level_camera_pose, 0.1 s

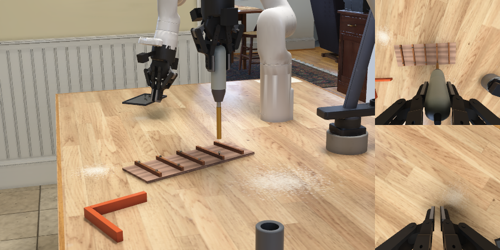R -104 370 1694, -19 96 -21, -72 1 69, 10. L 65 206 1285, 0 100 0, 84 0 55, 36. Camera 450, -1 27 96, 100 3 0
R474592673481596479428501569010 L516552571500600500584500555036

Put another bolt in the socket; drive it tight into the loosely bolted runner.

R473592678480597485440500580010 L516551571500600500584500555026
